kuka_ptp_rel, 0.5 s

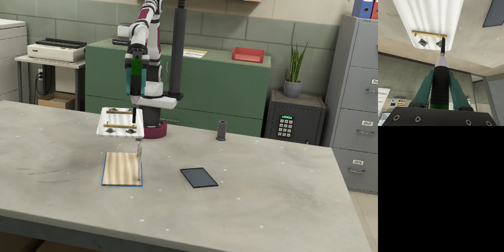R joints -5 7 107 15 27 -35, 498 80 324, 67 20 -71, -29 96 0, 36. Camera 1778 473 669, -94 -15 -32, -19 98 9

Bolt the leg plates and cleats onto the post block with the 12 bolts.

PTP_REL {A1 0.01, A2 -0.11, A3 -0.98, A4 -1.16, A5 1.19, A6 0.61}
GRIP(25.7)
